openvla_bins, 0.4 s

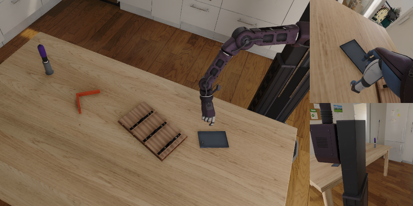R 271 81 1411, -7 59 81, 26 79 -55, 42, tips 13 2 101, 13 77 102, 5 37 62, -8 34 55, -18 33 50. Base. Camera 1208, 6 -62 -79

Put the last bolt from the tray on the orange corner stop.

121 148 114 129 173 203 57 129 139 125 129 115 122 128 128 128 128 128 128 128 128 128 128 128 128
